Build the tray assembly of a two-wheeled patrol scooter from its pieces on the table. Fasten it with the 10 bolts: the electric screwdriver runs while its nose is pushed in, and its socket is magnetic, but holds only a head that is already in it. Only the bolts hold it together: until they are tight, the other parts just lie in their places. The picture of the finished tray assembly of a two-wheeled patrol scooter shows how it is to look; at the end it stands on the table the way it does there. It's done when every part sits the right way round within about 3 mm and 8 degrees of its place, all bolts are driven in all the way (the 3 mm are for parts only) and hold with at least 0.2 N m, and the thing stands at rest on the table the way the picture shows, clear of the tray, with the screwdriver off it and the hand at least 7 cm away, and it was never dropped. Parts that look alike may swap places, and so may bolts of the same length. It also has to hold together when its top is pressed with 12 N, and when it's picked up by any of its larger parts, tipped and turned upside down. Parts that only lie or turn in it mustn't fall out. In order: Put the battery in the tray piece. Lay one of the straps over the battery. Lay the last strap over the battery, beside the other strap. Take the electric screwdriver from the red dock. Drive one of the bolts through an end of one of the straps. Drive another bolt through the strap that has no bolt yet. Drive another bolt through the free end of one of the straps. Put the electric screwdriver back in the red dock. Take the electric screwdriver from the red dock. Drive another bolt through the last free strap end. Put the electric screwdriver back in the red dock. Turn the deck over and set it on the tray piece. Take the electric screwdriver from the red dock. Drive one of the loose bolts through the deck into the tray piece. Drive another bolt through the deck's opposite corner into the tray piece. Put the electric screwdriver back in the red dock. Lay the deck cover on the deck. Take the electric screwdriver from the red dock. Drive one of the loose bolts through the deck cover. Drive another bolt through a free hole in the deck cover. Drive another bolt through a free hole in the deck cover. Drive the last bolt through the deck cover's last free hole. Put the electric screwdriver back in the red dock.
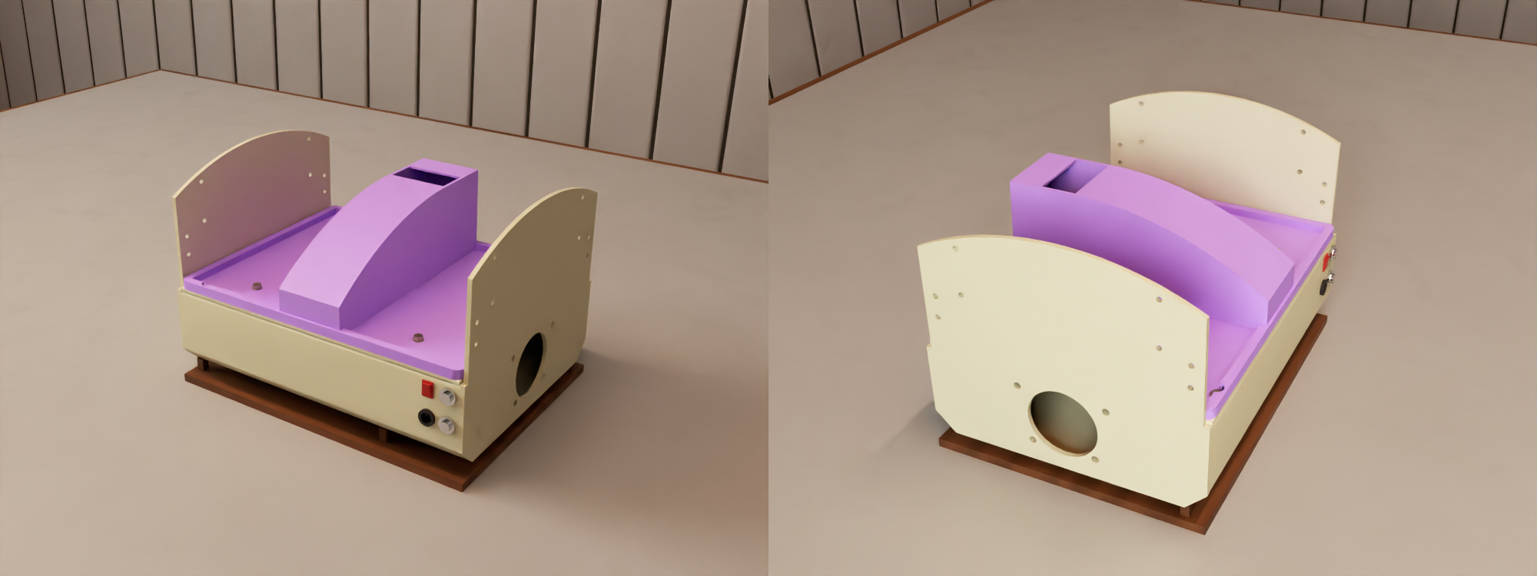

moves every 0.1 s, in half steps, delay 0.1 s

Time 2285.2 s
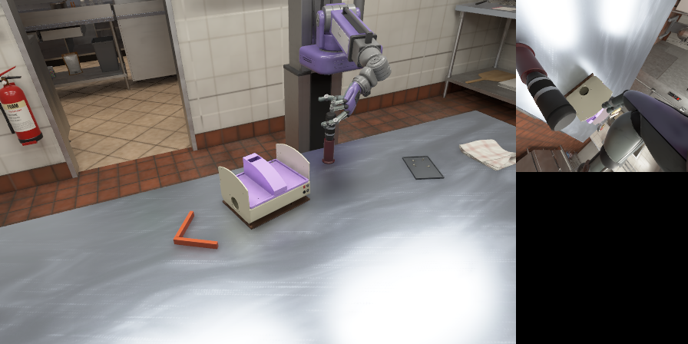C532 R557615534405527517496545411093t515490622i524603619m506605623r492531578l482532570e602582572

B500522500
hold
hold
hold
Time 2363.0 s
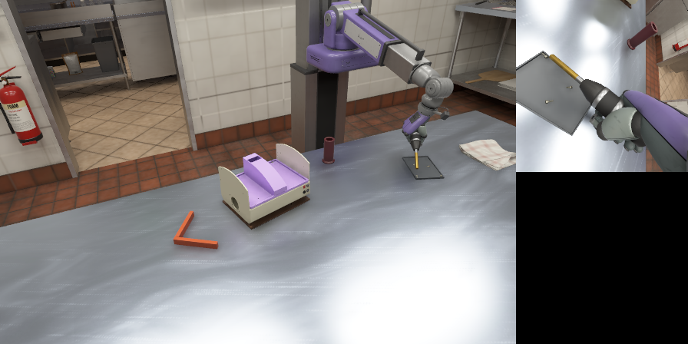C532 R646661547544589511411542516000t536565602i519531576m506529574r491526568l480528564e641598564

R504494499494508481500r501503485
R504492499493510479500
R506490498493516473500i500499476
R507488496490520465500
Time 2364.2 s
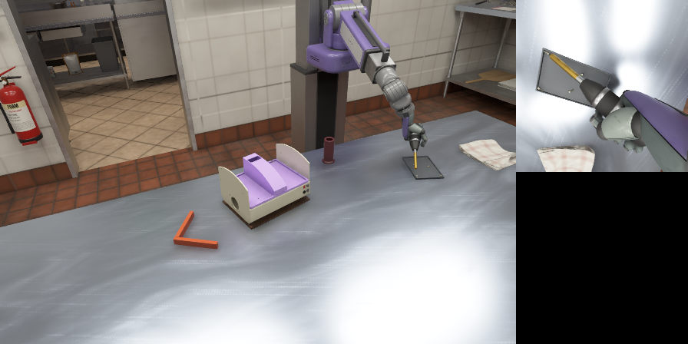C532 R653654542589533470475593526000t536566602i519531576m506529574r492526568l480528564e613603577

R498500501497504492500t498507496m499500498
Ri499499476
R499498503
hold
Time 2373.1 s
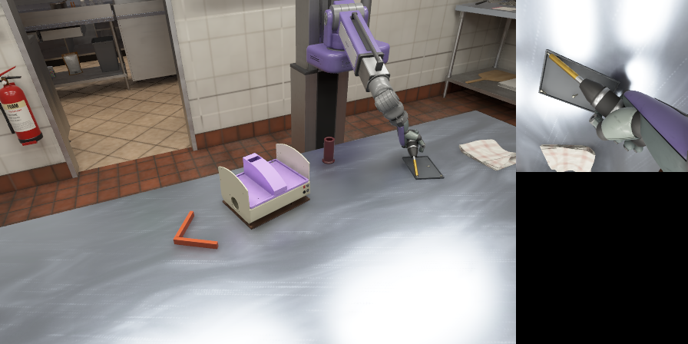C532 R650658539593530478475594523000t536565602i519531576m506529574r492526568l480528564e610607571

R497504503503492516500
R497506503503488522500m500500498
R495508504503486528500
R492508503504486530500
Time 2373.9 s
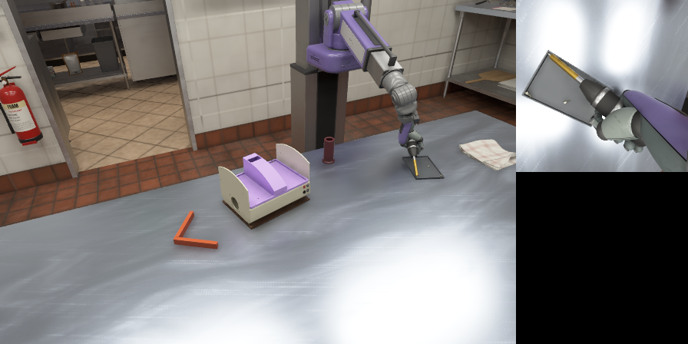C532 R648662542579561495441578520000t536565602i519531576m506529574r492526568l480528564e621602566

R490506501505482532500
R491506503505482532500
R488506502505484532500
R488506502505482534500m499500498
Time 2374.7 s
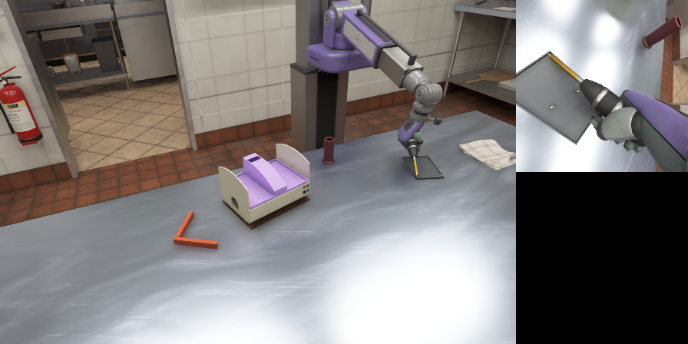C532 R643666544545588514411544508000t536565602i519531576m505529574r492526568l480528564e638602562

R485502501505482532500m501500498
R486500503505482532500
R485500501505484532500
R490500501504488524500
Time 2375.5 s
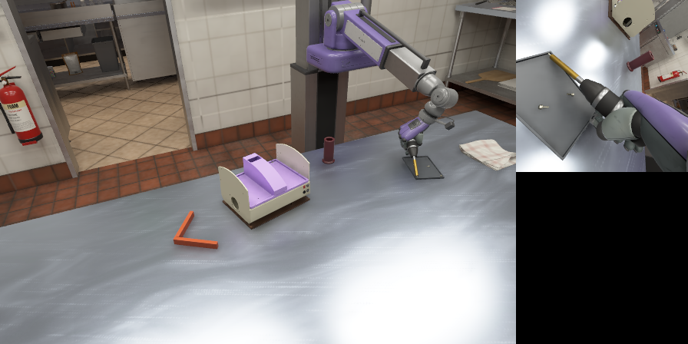C532 R639667546517596522402519496000t536566601i519531576m506529574r492526568l480528564e648605562

hold
hold
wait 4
R498498501r499502486
R499498503t498507496
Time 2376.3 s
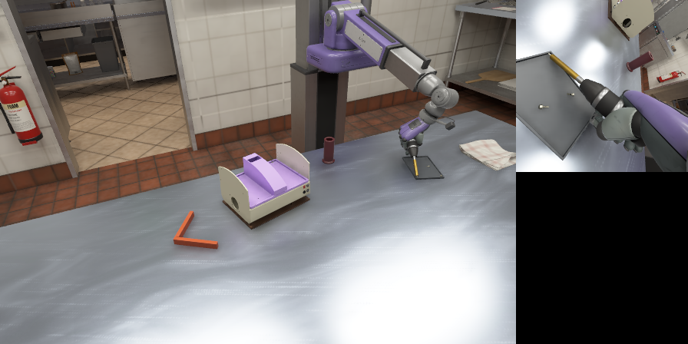C532 R639667546517596522402518496000t536566601i519531576m506529574r492526568l480528564e648606562

R498496507
R500494513
R501494515r500503486
R500494513
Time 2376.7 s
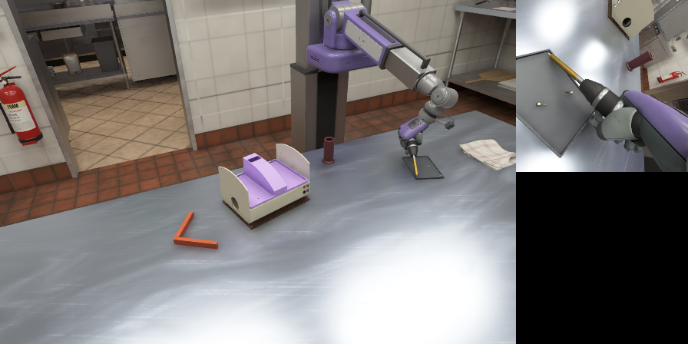C532 R639667548517596523402518496000t536566601i519531576m506529574r491526568l480528564e648605564

R499496509499500498500
R499496504
Rm499499498
hold
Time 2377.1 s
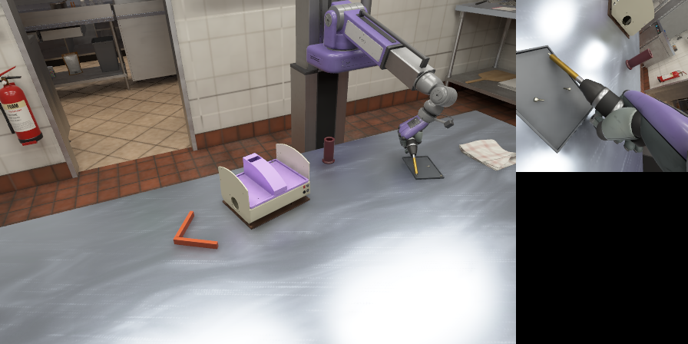C532 R639667549518596523402519496000t536566601i519531576m506529574r491526568l480528564e648605565

hold
Rm500500498
Rr500502487
Ri501499476
hold
Rm501500498
hold
Rr501503487
hold
hold
Ri500499476
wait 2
Rr500502486
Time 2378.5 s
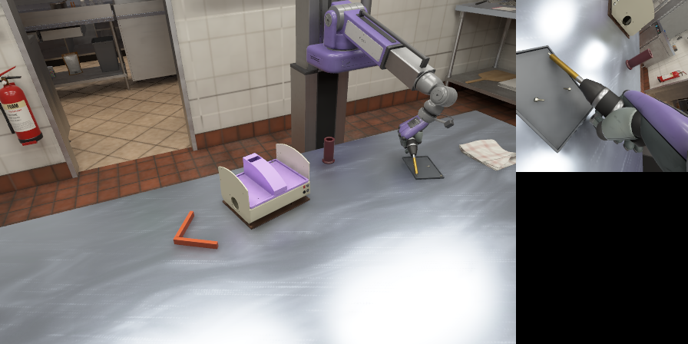C532 R639666549518596523402519496000t536566601i519531576m505529574r492526568l480528564e648605565

hold
hold
hold
Rm499501497
hold
Rr500502486
Rm500500498
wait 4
Rm501500498
Rr499502486
hold
hold
hold
Rm500499498
Ri500499476
Rr500502486
hold
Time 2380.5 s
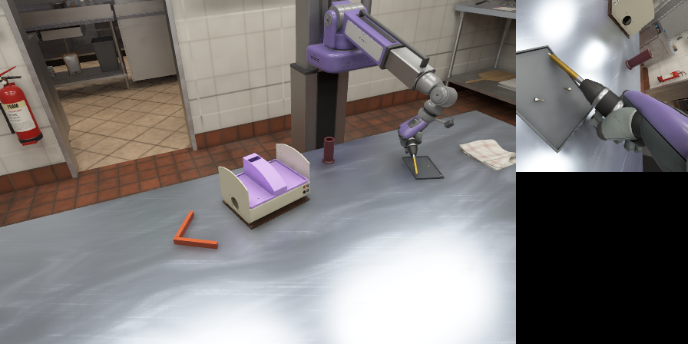C532 R639666549518596523402519496000t536566601i519531576m506529574r491526568l480528564e648605565

hold
hold
hold
Rr501502487
hold
Rm499500497
hold
hold
hold
hold
Rr500502486
Rm501500498
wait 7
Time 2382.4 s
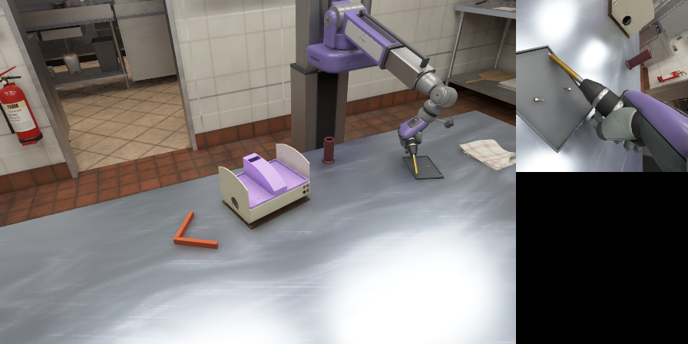C532 R639666549518596523402519496000t536566601i519531576m506529574r491526568l480528564e648605565

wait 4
Rr499502487
hold
hold
hold
Rm500501498
hold
Rr500502487
hold
hold
Rm500500498
hold
Rr501502486
hold
hold
Rm500499498
Rt498508495
hold
hold
hold
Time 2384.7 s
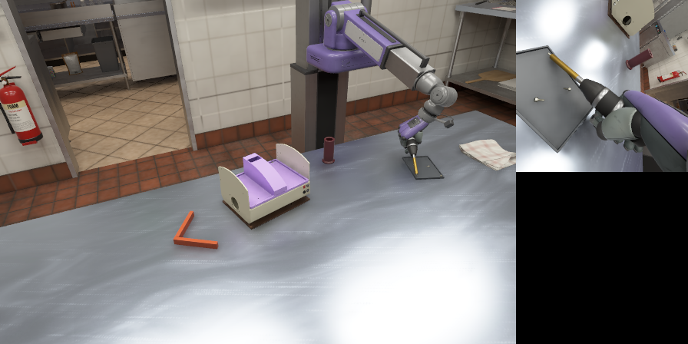C532 R639666549518596523402519496000t537566601i519531576m506529574r492526568l480528564e648605565

Rr500502487
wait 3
Rm500500497
hold
Rt498507496
hold
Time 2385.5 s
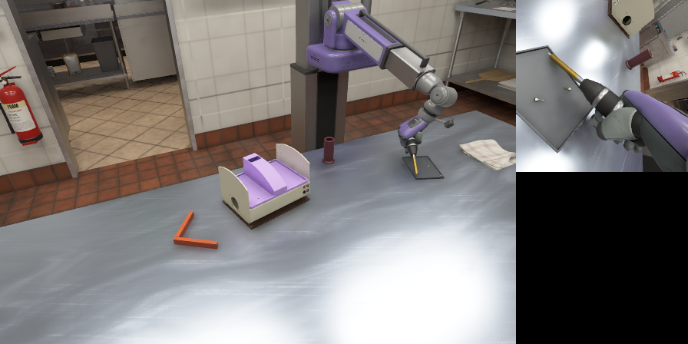C532 R639666549518596523402519496000t537566601i519531576m505529574r492526568l480528564e648605565

hold
hold
hold
Rr499502486
Rt497508496
hold
Rm500500498
Rt497508495
Rr500502487
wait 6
Rr501502487
hold
hold
hold
hold
Rt498507495
hold
hold
hold
Rr500501486
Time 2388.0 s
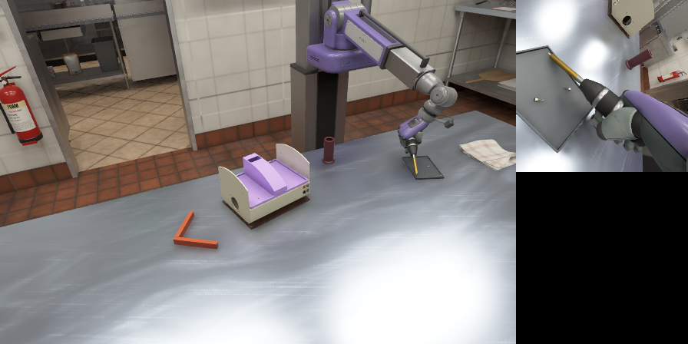C532 R639666549518596523402519496000t536566601i519531576m505529574r492526568l480528564e648605565

hold
hold
hold
hold
Rr500502487
hold
hold
Rt498506497
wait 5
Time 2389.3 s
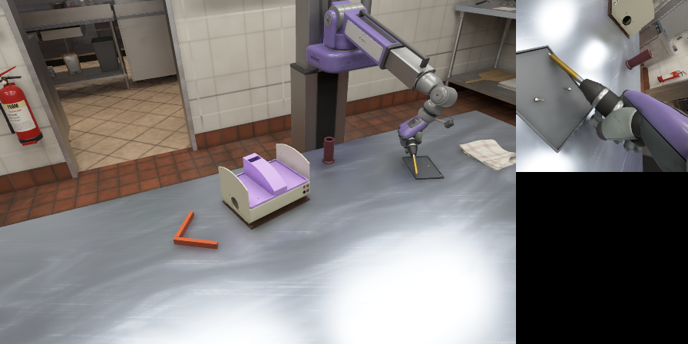C532 R639666549518596523402519496000t537565602i519531576m505529574r492526568l480528564e648605565

hold
hold
hold
Rt497506496m500501498
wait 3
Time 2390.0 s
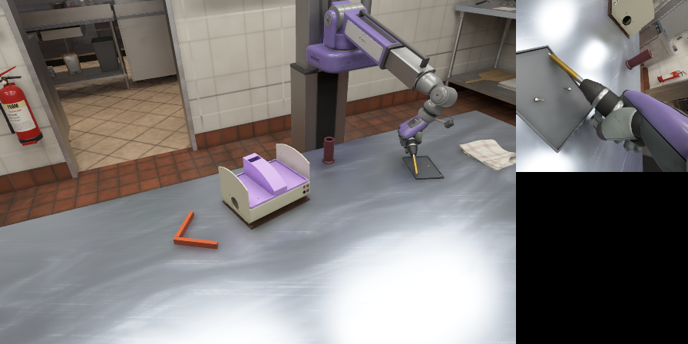C532 R639666549518596523402519496000t536565602i519531576m505529574r492526568l480528564e648605565

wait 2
Rm501500498
hold
R498492501
R496488501
R494482502m500499498
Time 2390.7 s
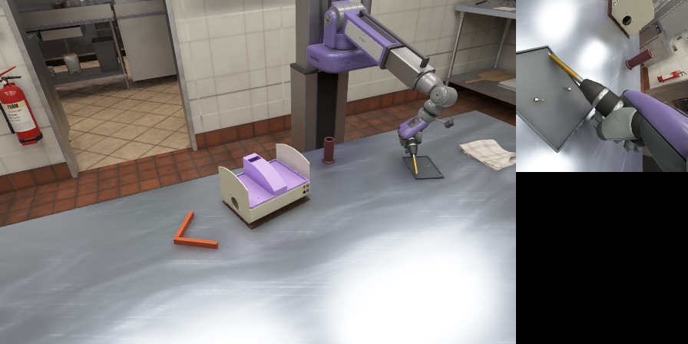C532 R639666549518596523402519496000t536565602i519531576m506529574r492526568l480528564e648604565

R492478501500498500500
R489478498501496502500
R484478497501496504500
R480480496503494503500r499502487
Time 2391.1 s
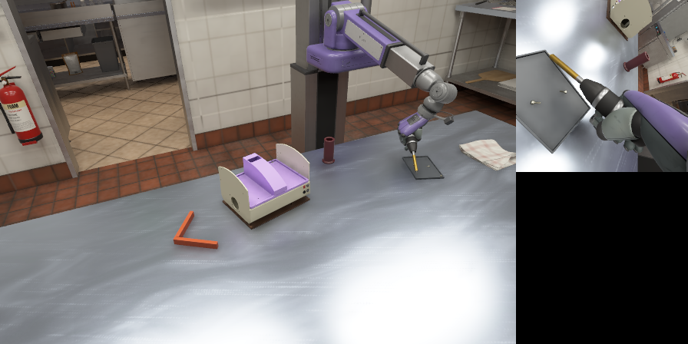C532 R637663548517596524402518494000t536565602i519531576m506529574r492526568l480528564e646601564

R475482496503492503500t498507496m499500497
R471486495504492505500
R471486495504492505500
R471486495504492505500
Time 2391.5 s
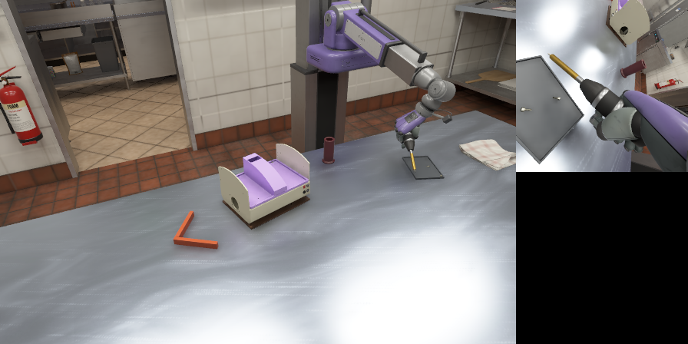C532 R632660548513595528402516490000t536565602i519531576m505529574r491526568l480528564e644600563

R466482495504490507500r500503487
R456476489507488508500
R442470484510482509500
R423462480515478512500m501500498
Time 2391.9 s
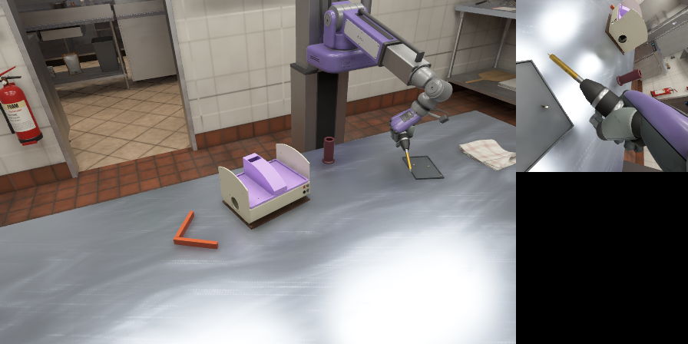C532 R626657546507594532402513484000t536565602i519531576m505529574r491526568l480528564e641599561

R414458476515474514500
R413456473516474516500i501499476
R422460476513476514500
R441470482510482511500r501502487
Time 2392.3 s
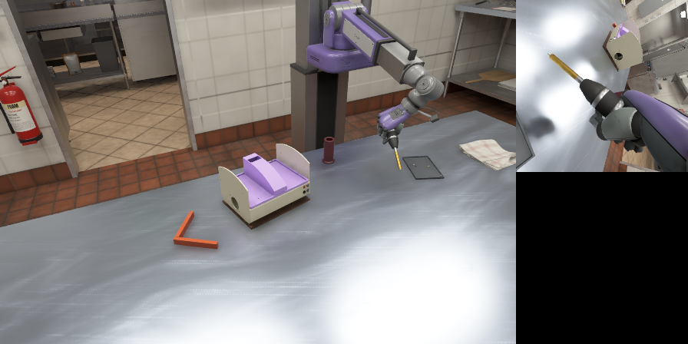C532 R608648541491589544406507468000t536565602i519531576m506529574r491526568l480528564e630594555

R460478488506486506500
R481488494
Rr500502487
hold
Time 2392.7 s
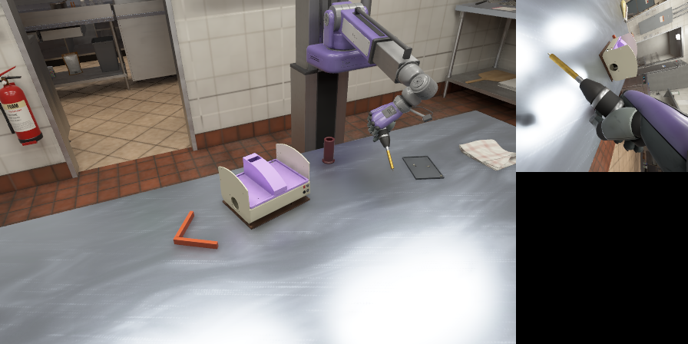C532 R601645539484587547408505460000t537565602i519531576m506529574r492526568l480528564e627593554

R500496500498500501500
Ri500499476
hold
R499498503
hold
Rm499500498
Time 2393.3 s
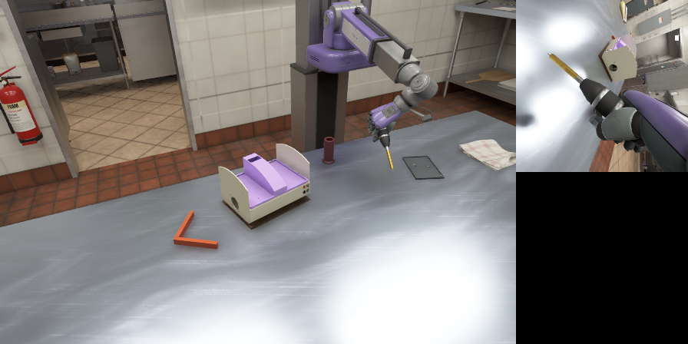C532 R601645539484587547408504460000t537565602i519531576m506529574r492526568l480528564e627593554

B500498500
B500490500
B500477500
B500463500
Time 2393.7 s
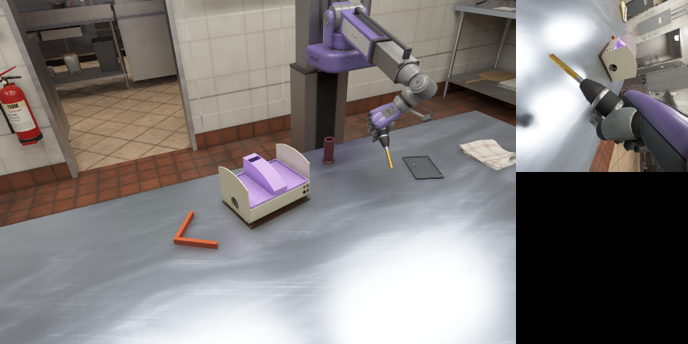C532 R598645538484587547408504460000t537565602i519531576m505529574r492526568l480528564e623593552

B499452500
Rm501500498 B499445500
B500442500
R500496500 B500442500
